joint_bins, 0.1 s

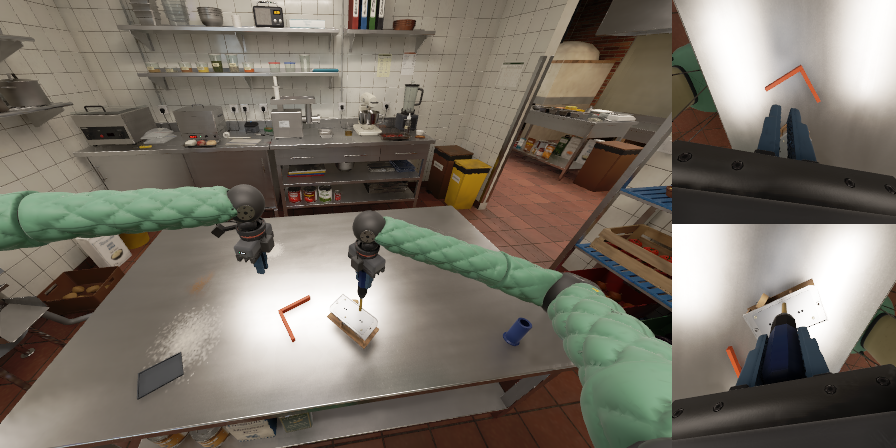R joints 53 46 -61 125 69 -104 131, 609 -159 976, 0 0 -100, -87 -49 0, 32. L joints 95 47 -99 125 89 -84 147, 619 139 1063, 0 0 -100, 94 -34 0, 9. Torso joints 755. Camera 150 -11 1531, 81 -10 -58, -13 -99 0

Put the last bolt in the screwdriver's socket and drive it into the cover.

128 128 128 128 128 128 128 50 128 128 128 128 128 128 128 22 128
